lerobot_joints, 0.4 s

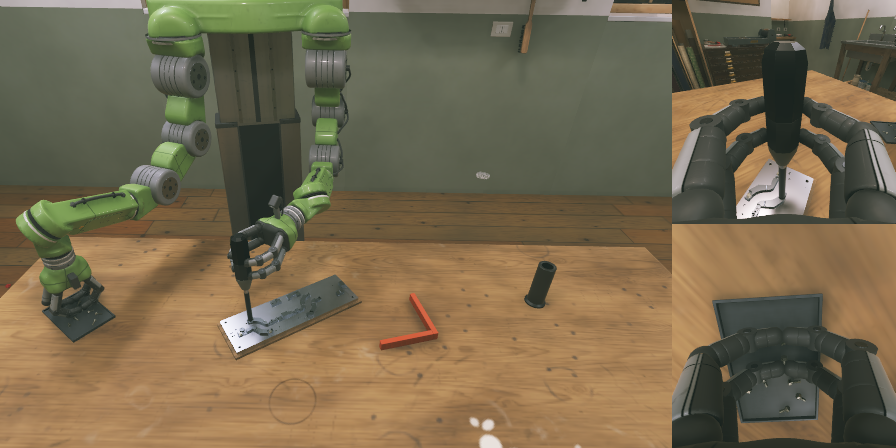R joints 34 8 43 57 49 -144 -108, 452 -484 3, -11 -8 -99, -62 79 0, 0, tips 19 -8 130, 18 6 130, -18 7 131, -18 -7 131. L joints -18 -27 63 67 65 -39 47, 601 -89 181, 71 -70 -12, -70 -71 -1, 27, tips 19 21 146, 18 -22 146, -18 -22 145, -18 21 146. Torso joints 611. Base. Camera 1292 -64 717, -81 20 -55, 23 97 1
{"right_j1.pos": 33.6, "right_j2.pos": 8.1, "right_j3.pos": 42.8, "right_j4.pos": 57.4, "right_j5.pos": 48.8, "right_j6.pos": -143.8, "right_j7.pos": -107.6, "right_grip.pos": 0, "right_thumb_x.pos": 18.6, "right_thumb_y.pos": -7.6, "right_thumb_z.pos": 130.3, "right_index_x.pos": 18.4, "right_index_y.pos": 5.8, "right_index_z.pos": 130.5, "right_middle_x.pos": -18.4, "right_middle_y.pos": 6.7, "right_middle_z.pos": 130.7, "right_ring_x.pos": -18.4, "right_ring_y.pos": -6.9, "right_ring_z.pos": 130.7, "left_j1.pos": -17.7, "left_j2.pos": -26.5, "left_j3.pos": 63.1, "left_j4.pos": 67.3, "left_j5.pos": 64.7, "left_j6.pos": -39.0, "left_j7.pos": 46.8, "left_grip.pos": 21, "left_thumb_x.pos": 18.6, "left_thumb_y.pos": 20.8, "left_thumb_z.pos": 145.9, "left_index_x.pos": 18.4, "left_index_y.pos": -22.1, "left_index_z.pos": 145.9, "left_middle_x.pos": -18.4, "left_middle_y.pos": -21.8, "left_middle_z.pos": 145.4, "left_ring_x.pos": -18.4, "left_ring_y.pos": 21.1, "left_ring_z.pos": 145.7, "t1.pos": 611.0, "forward.pos": 0.0, "left.pos": 0.0, "turn_left.pos": 0.0}

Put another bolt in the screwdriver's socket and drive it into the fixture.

{"right_j1.pos": 33.7, "right_j2.pos": 7.9, "right_j3.pos": 44.6, "right_j4.pos": 56.5, "right_j5.pos": 50.2, "right_j6.pos": -145.6, "right_j7.pos": -105.9, "right_grip.pos": 0, "right_thumb_x.pos": 18.6, "right_thumb_y.pos": -4.9, "right_thumb_z.pos": 128.8, "right_index_x.pos": 18.4, "right_index_y.pos": 1.2, "right_index_z.pos": 128.0, "right_middle_x.pos": -18.4, "right_middle_y.pos": 2.2, "right_middle_z.pos": 128.0, "right_ring_x.pos": -18.4, "right_ring_y.pos": -2.4, "right_ring_z.pos": 128.0, "left_j1.pos": -17.7, "left_j2.pos": -26.6, "left_j3.pos": 63.1, "left_j4.pos": 67.2, "left_j5.pos": 64.6, "left_j6.pos": -39.1, "left_j7.pos": 46.9, "left_grip.pos": 10, "left_thumb_x.pos": 19.0, "left_thumb_y.pos": -9.2, "left_thumb_z.pos": 131.8, "left_index_x.pos": 17.4, "left_index_y.pos": 22.0, "left_index_z.pos": 119.9, "left_middle_x.pos": -17.4, "left_middle_y.pos": 20.2, "left_middle_z.pos": 120.4, "left_ring_x.pos": -17.4, "left_ring_y.pos": -20.9, "left_ring_z.pos": 121.7, "t1.pos": 610.8, "forward.pos": 0.0, "left.pos": 0.0, "turn_left.pos": 0.0}
